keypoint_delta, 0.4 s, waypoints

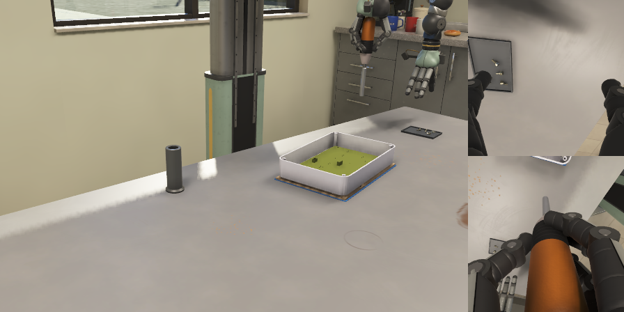R 395 195 1441, -3 100 3, -93 -4 37, 30, tips 0 -21 144, 23 8 147, 0 27 146, -23 7 147. L 687 388 1703, 0 100 0, 66 0 75, 119, tips 0 70 146, 23 -96 135, 0 -66 148, -23 -91 138. Base. Camera 514, 0 35 94, 100 -1 0

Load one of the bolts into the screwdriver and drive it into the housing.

R505498502488500506515502495t500527487i500487494m500483494r500489495 L490507475497500497503500504t500498500i500500500m500501500r500500500 B500500500
